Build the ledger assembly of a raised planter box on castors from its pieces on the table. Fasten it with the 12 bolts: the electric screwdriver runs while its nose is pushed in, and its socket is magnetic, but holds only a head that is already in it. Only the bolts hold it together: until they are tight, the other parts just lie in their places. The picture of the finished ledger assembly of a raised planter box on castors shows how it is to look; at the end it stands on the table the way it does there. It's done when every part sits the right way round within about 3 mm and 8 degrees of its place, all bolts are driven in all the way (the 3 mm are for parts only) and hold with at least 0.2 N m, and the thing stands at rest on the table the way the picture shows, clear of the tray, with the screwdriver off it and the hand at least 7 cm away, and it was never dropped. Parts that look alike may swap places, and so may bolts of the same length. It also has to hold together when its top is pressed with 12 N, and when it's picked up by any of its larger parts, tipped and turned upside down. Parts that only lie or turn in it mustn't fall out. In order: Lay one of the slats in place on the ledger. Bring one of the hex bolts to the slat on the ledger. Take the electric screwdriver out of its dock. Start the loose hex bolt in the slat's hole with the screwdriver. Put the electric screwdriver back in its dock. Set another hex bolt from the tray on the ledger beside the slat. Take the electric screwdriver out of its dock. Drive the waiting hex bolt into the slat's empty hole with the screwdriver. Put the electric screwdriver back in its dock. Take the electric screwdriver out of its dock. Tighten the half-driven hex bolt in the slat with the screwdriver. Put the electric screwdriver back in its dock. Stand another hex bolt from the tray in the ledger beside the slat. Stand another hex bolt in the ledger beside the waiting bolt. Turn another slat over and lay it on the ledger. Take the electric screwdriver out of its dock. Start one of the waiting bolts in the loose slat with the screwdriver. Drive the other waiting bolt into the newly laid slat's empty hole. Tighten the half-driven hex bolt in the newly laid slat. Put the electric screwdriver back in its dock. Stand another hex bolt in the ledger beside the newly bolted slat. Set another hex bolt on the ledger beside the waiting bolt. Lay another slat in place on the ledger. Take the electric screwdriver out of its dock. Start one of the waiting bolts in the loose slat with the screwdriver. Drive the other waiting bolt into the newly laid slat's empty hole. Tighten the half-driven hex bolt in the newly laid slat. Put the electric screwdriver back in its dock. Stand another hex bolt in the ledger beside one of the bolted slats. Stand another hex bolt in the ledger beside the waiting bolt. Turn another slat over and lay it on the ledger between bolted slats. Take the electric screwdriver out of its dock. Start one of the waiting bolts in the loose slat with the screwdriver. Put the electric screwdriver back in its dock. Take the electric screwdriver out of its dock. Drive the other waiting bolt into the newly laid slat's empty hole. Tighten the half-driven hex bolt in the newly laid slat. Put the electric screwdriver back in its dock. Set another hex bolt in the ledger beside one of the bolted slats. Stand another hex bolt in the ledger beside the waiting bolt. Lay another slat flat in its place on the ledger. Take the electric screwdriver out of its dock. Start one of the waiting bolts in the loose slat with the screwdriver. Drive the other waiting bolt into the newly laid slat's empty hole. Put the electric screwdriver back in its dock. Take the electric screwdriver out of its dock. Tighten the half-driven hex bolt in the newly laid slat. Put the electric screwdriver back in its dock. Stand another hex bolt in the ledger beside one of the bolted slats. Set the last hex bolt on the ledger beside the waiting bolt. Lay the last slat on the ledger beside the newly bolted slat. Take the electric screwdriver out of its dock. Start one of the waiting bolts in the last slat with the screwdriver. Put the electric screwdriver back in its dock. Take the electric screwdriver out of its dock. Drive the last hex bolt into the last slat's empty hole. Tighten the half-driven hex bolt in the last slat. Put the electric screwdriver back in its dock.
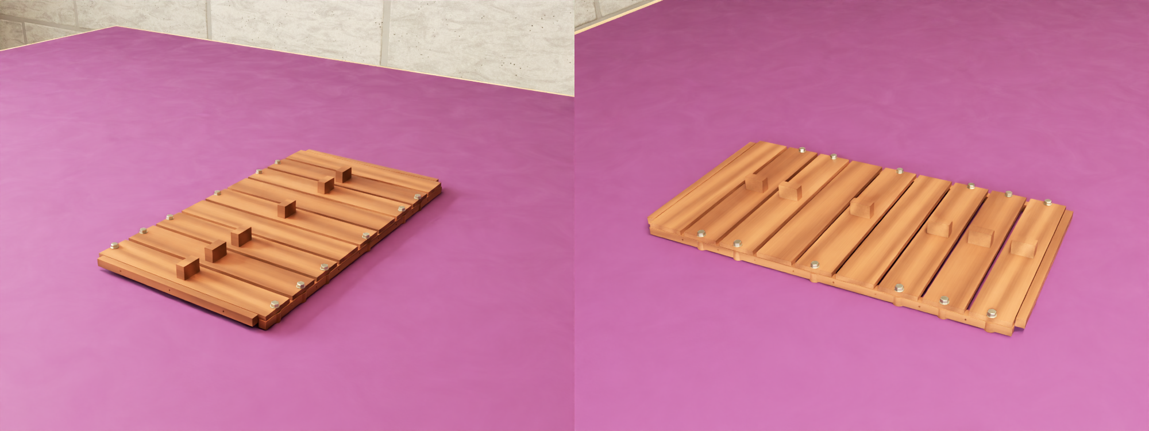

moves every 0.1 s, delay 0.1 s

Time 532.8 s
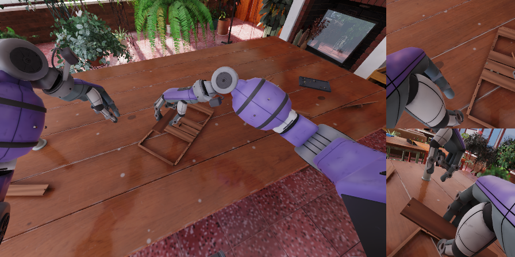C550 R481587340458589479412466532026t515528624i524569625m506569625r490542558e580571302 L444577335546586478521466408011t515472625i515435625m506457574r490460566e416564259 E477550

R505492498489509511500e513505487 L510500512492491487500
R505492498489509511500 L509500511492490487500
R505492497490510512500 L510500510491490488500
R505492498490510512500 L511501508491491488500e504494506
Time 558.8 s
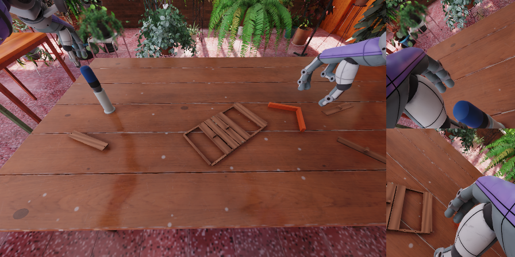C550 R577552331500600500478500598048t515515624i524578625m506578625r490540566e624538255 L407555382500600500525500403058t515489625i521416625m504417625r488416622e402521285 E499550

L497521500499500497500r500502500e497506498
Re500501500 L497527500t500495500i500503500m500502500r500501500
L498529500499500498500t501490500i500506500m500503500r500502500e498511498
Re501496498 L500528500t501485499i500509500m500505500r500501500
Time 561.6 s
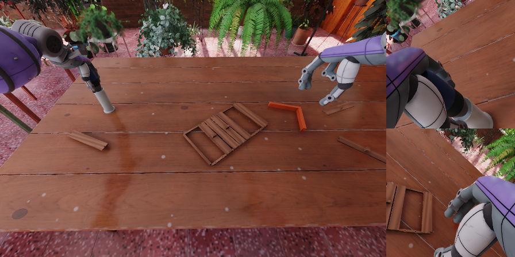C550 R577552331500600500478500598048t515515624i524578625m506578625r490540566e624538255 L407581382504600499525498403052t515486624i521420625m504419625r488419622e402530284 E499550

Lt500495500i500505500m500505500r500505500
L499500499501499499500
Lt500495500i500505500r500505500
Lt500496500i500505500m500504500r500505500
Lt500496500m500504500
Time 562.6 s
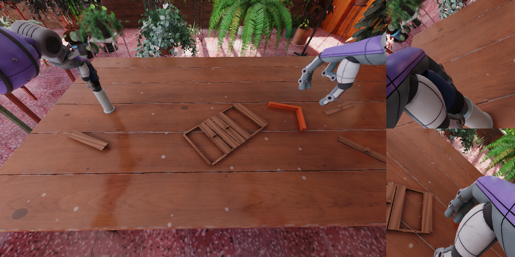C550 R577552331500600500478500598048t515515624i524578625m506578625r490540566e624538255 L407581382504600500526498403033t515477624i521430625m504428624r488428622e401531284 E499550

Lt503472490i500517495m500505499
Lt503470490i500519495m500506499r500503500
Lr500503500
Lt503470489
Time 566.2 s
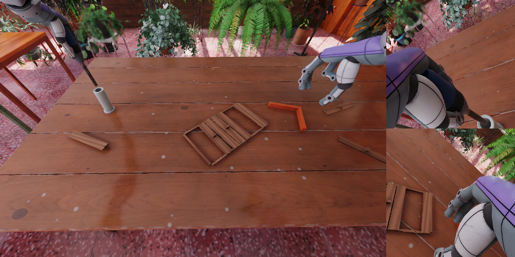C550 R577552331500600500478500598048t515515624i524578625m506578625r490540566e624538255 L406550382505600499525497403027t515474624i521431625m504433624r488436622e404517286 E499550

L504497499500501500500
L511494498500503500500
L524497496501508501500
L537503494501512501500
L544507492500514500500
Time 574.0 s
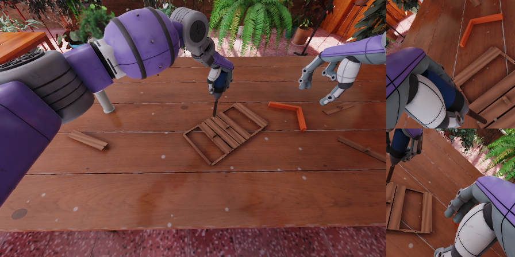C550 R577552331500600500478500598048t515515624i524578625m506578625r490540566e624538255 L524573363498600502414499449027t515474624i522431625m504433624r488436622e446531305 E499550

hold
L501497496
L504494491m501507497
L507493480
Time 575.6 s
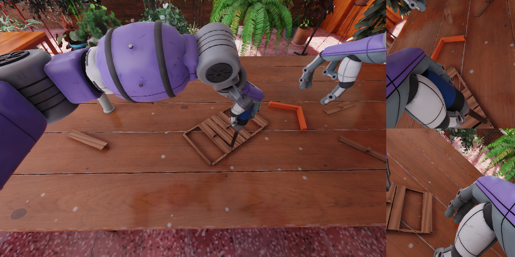C550 R577551330500600500478500598048t515515624i524578625m506578625r490540566e624538255 L535572326498600502414500449027t516474624i522431625m504433624r488436622e441531304 E499550

hold
L500500499
L499502499
L498503499
L498503499
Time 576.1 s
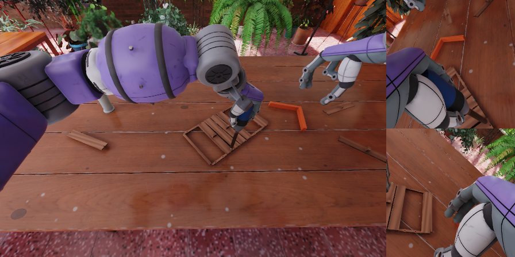C550 R577551330500600500478500598048t515515624i524578625m506578625r490540566e624538255 L535573326498600502414499449027t516474624i522431625m504433624r488436622e441531304 E499550

L499503499
L499503499
L500503499
L500504499
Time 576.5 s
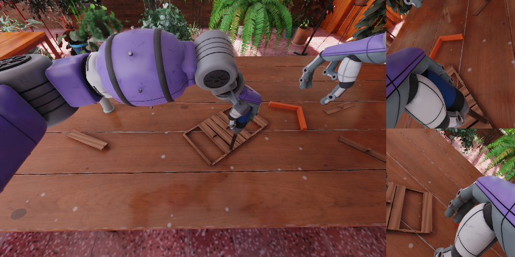C550 R577551330500600500478500598048t515515624i524578625m506578625r490540566e624538255 L535575326498600502414500449027t516474624i522431625m504433624r488436622e440532304 E499550

L500504499
L500504499
L500499500
hold
hold
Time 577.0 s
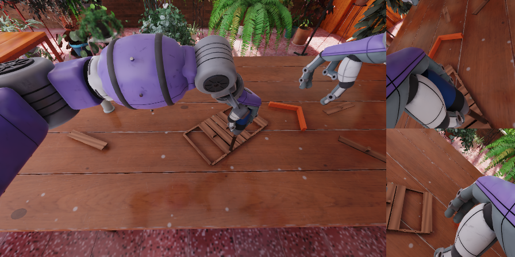C550 R577551330500600500478500598048t515515624i524578625m506578625r490540566e624538255 L535576325498600502414500449027t516474624i522431625m504433624r488436622e440533303 E499550

hold
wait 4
L500498500500500499500i498520494
hold
L499498500
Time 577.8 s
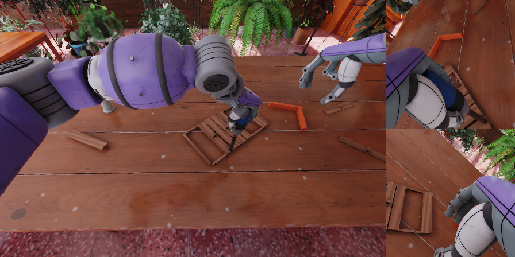C550 R577551330500600500478500598048t515515624i524578625m506578625r490540566e624538255 L535576325498600502414500449027t516474624i522431625m504433624r488436622e440533303 E499550

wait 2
Lt503472490
hold
L500500500
L500501500
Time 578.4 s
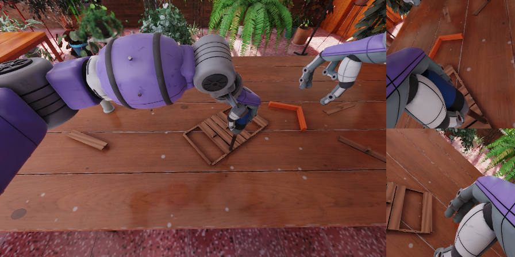C550 R577551330500600500478500598048t515515624i524578625m506578625r490540566e624538255 L535576326499600502414500449027t516474624i521431625m504433624r488436622e440533303 E499550

L499502500
L500499500
hold
hold
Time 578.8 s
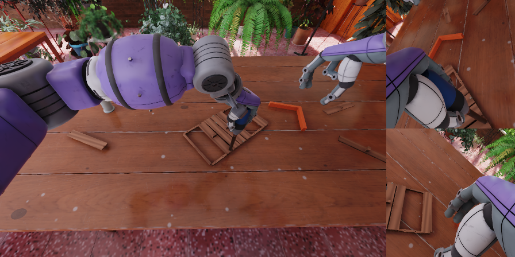C550 R577551330500600500478500598048t515515624i524578625m506578625r490540566e624538255 L535576326499600502414500449027t516474624i521431625m504433624r488436622e439534303 E499550

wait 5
L499498499t502472490m500508496
hold
hold
Lm501507497
hold
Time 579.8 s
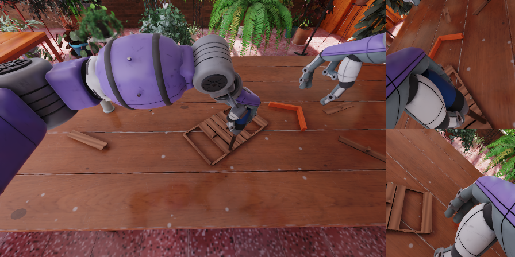C550 R577551330500600500478500598048t515515624i524578625m506578625r490540566e624538255 L534576325499600502414500449027t516474624i521431625m504433624r488436622e439533303 E499550

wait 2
L500500500
L500501499
L499502499
L500499500
hold
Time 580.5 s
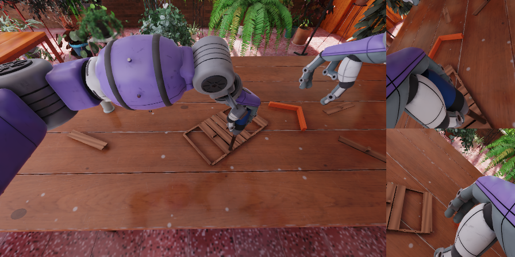C550 R577551330500600500478500598048t515515624i524578625m506578625r490540566e624538255 L535576325499600502414500449027t516474624i521431625m504433624r488436622e439534303 E499550

L500499500
hold
Lt502472490
hold
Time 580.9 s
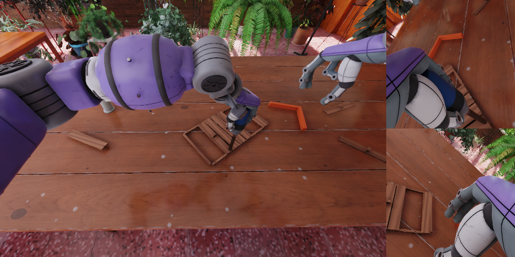C550 R577551330500600500478500598048t515515624i524578625m506578625r490540566e624538255 L534576325499600502414500449027t516474624i521431625m504433624r488436622e439534303 E499550

hold
hold
L500498500
hold
L501498499
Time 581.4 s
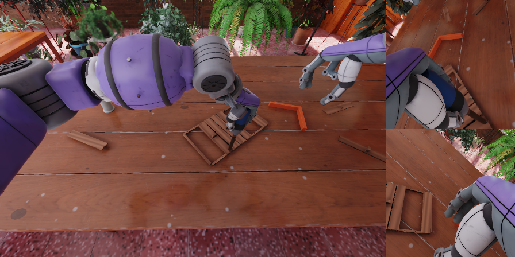C550 R577551330500600500478500598048t515515624i524578625m506578625r490540566e624538255 L534576325499600502414500449027t515474624i521431625m504433624r488436622e439534303 E499550

L501498499
hold
L500499500
L500500500
L500501500
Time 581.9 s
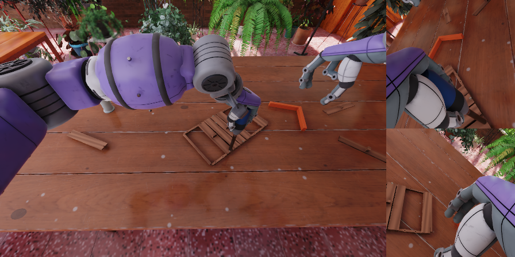C550 R577551330500600500478500598048t515515624i524578625m506578625r490540566e624538255 L535576325499600502414500449027t515474624i521431625m504433624r488436622e439533303 E499550

L500502500
hold
L500499500
hold
L500499500
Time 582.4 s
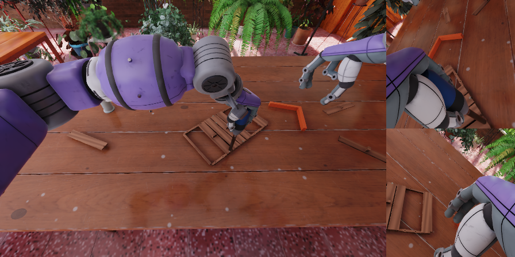C550 R577551330500600500478500598048t515515624i524578625m506578625r490540566e624538255 L535576325499600502414500449027t515474624i521431625m504433624r488436622e439534303 E499550

hold
hold
hold
hold
hold
L500498500
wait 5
L499500499
L499501499
L500501500
L500499500
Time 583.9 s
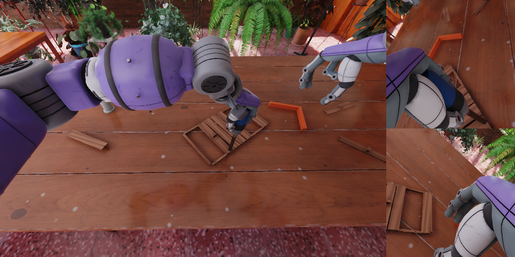C550 R577551330500600500478500598048t515515624i524578625m506578625r490540566e624538255 L534576325499600502414500449027t515474624i521431625m504433624r488436622e439534303 E499550

hold
L500499500
hold
hold
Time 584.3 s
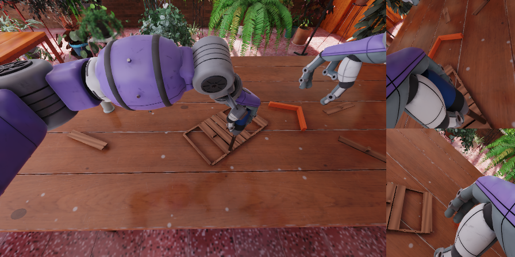C550 R577551330500600500478500598048t515515624i524578625m506578625r490540566e624538255 L534576325499600502414500449027t515474624i521431625m504433624r488436622e439534303 E499550

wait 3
L501498500
hold
L500497501
hold
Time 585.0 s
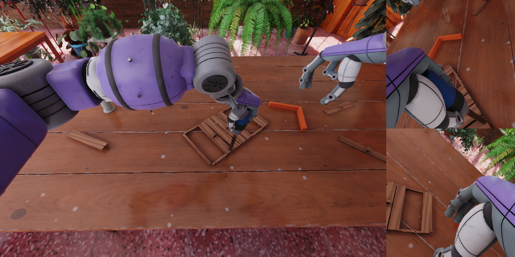C550 R577551330500600500478500598048t515515624i524578625m506578625r490540566e624538255 L535576325499600502414500449027t515474624i521431625m504433624r488436622e439534303 E499550

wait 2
L500500500
L500501499
L500502499
Lm500507497
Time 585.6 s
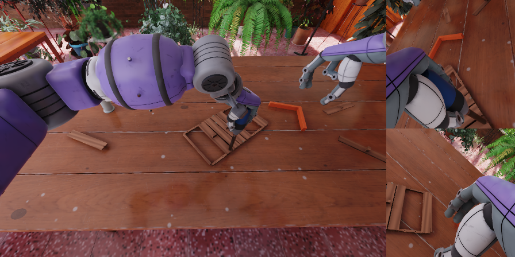C550 R577551330500600500478500598048t515515624i524578625m506578625r490540566e624538255 L535576325499600502414500449027t515474624i521431625m504433624r488436622e439534303 E499550

L500499500
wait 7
L500498500
hold
hold
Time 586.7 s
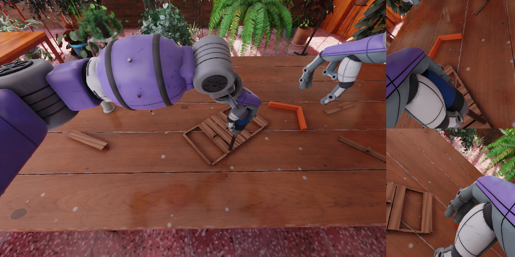C550 R577551330500600500478500598048t515515624i524578625m506578625r490540566e624538255 L535576325499600502414500449027t515474624i521431625m504433624r488436622e439534303 E499550

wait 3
L500500500
L501501500
hold
L500499500
hold
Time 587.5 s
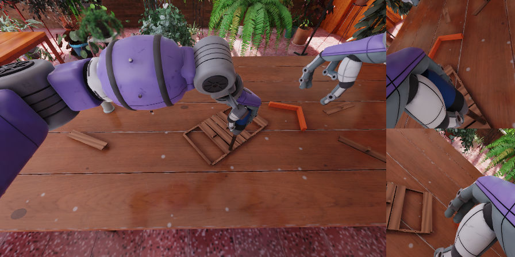C550 R577551330500600500478500598048t515515624i524578625m506578625r490540566e624538255 L535576325499600502414500449027t515474624i521431625m504433624r488436622e440534303 E499550

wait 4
Lt502472491
hold
L500498500
hold
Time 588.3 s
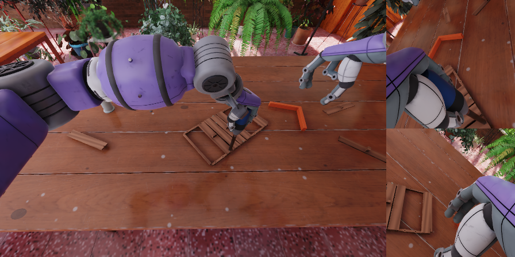C550 R577551330500600500478500598048t515515624i524578625m506578625r490540566e624538255 L535576325499600502414500449027t515474624i521431625m504433624r488436622e440534303 E499550

L500498499t503472490
hold
hold
hold
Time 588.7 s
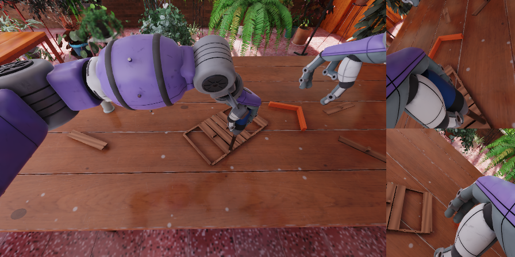C550 R577551330500600500478500598048t515515624i524578625m506578625r490540566e624538255 L535576325499600502414500449027t514474624i521431625m504433624r488436622e440534303 E499550

L500500500
L500501500
L500502499
L500499500
L500499500
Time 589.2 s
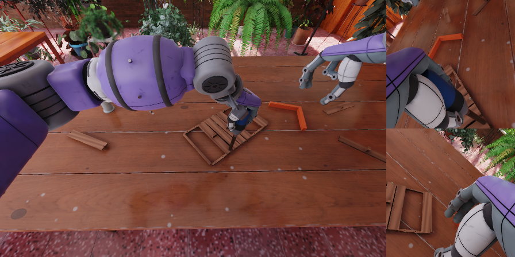C550 R577551330500600500478500598048t515515624i524578625m506578625r490540566e624538255 L535576325499600502414500449027t514474624i521431625m504433624r488436622e440534303 E499550

hold
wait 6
L500498499
Lt504472490
hold
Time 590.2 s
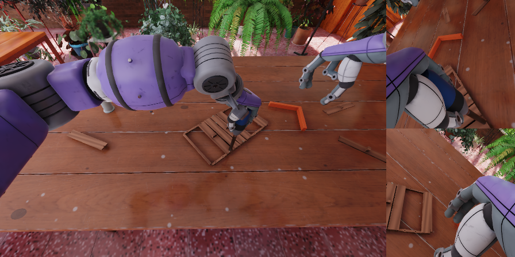C550 R577551330500600500478500598048t515515624i524578625m506578625r490540566e624538255 L535576325499600502414500449027t514474624i521431625m504433624r488436622e440534303 E499550

L500498500
hold
L500499500t503472490
L500501500
L500502500
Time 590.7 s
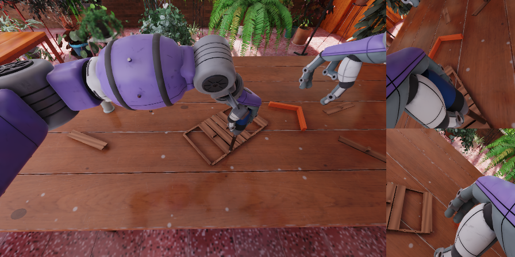C550 R577551330500600500478500598048t515515624i524578625m506578625r490540566e624538255 L535576325499600502414500449027t515474624i521431625m504433624r488436622e440534303 E499550

L500502500
L500499500
hold
hold
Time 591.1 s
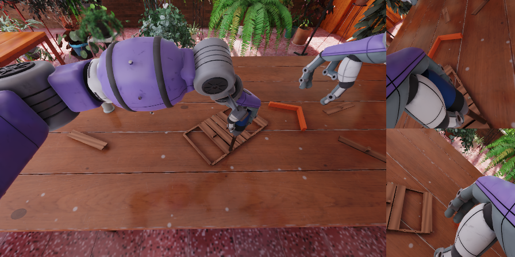C550 R577551330500600500478500598048t515515624i524578625m506578625r490540566e624538255 L535576325499600502414500449027t515474624i521431625m504433624r488436622e440534303 E499550

hold
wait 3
L500495500
L500491500
L501489503499500500500
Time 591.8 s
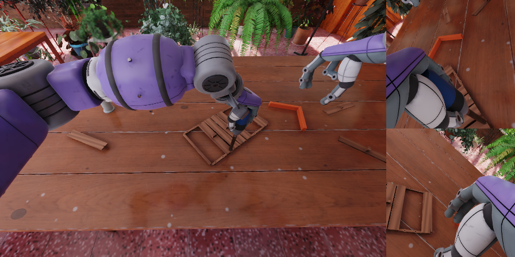C550 R577551330500600500478500598048t515515624i524578625m506578625r490540566e624538255 L535576325499600502414500449027t515474624i521431625m504433624r488436622e440534303 E499550

L502490505
L502493504i500520493
hold
hold
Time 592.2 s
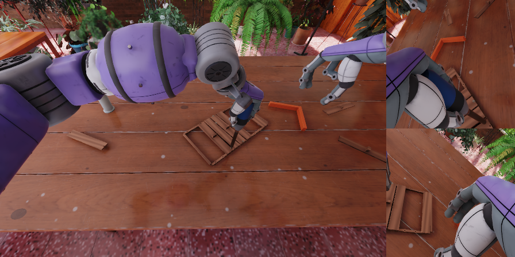C550 R577551330500600500478500598048t515515624i524578625m506578625r490540566e624538255 L535572326499600501414500449027t515474624i521431625m504433624r488436622e441532304 E499550

hold
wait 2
L499500500
L499502499
L499504499
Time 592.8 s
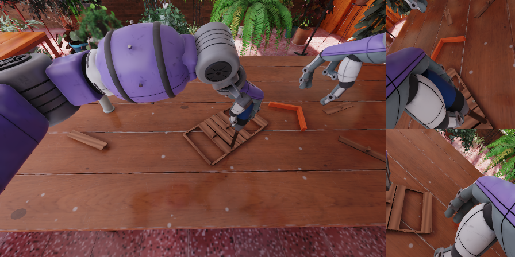C550 R577551330500600500478500598048t515515624i524578625m506578625r490540566e624538255 L535572326499600501414500449027t515474624i522431625m504433624r488436622e441532304 E499550

L499504498
L498503498
L498503499
L499504500
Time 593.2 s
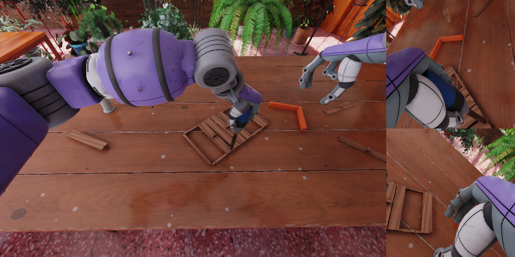C550 R577551330500600500478500598048t515515624i524578625m506578625r490540566e624538255 L535574326499600501414500449027t515474624i522431625m504433624r488436622e440533303 E499550

L500504500
L500504499
L500504499
L500504499
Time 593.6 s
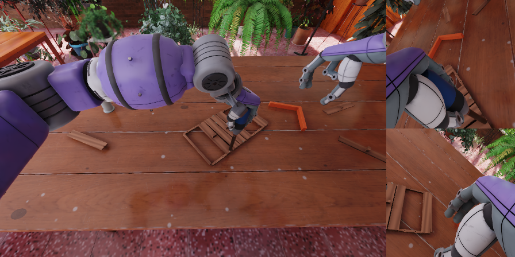C550 R577551330500600500478500598048t515515624i524578625m506578625r490540566e624538255 L535576326499600501414500449027t515474624i522431625m504433624r488436622e440535303 E499550

L500504500
L500499500t504472490
hold
hold
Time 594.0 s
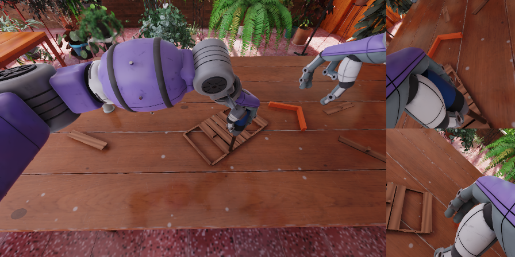C550 R577551331500600500478500598048t515515624i524578625m506578625r490540566e624538255 L535577325499600501414500449027t515474624i522432625m504433624r488436622e440535303 E499550

hold
hold
hold
hold
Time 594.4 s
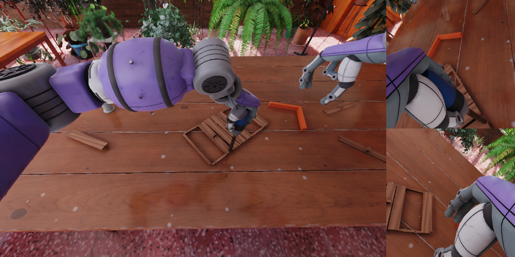C550 R577551330500600500478500598048t515515624i524578625m506578625r490540566e624538255 L535577325499600501414500449027t515474624i522431625m504433624r488436622e440535303 E499550

hold
L500498500
hold
L501498501
hold
L501499501
L501499501
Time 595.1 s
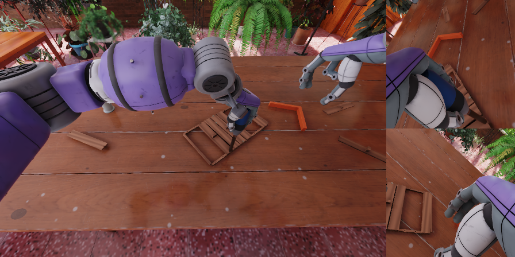C550 R577551330500600500478500598048t515515624i524578625m506578625r490540566e624538255 L535577326499600501414500449027t515474624i522431625m504433624r488436622e440535303 E499550

L501499501
hold
Lt504472490
L500500500
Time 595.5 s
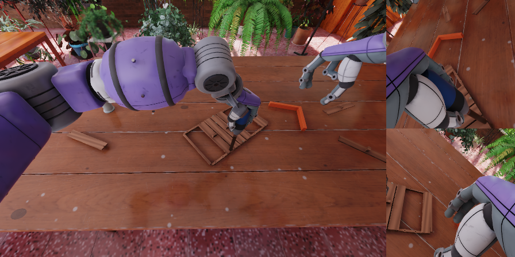C550 R577551330500600500478500598048t515515624i524578625m506578625r490540566e624538255 L535577326499600501414500449027t515474624i522431625m504433624r488436622e440535303 E499550

L500501500
L500502500
L500502500
L500501500
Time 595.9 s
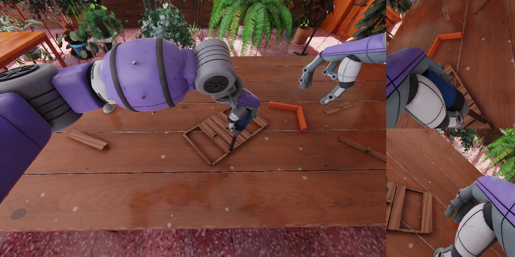C550 R577551330500600500478500598048t515515624i524578625m506578625r490540566e624538255 L535577326499600501414500449027t516474624i522431625m504433624r488436622e440535303 E499550

L500499500
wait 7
L500498500
L499497500
hold
